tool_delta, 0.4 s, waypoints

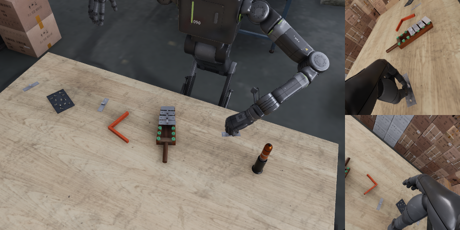R -262 610 1033, 0 100 0, -40 0 -92, 96, tips 15 -12 123, 21 106 124, 4 106 125, -13 107 122, -28 104 102. L 273 990 721, -2 100 1, 99 2 10, 0, tips 15 -36 124, 16 -55 125, 6 -44 67, -10 -42 59, -21 -41 53. Base. Camera 1083, 1 77 64, 100 -1 0

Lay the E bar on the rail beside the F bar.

R499500500 L547349502501500505500t501495499i501505498m500500500r500500500l500501500 B500500500
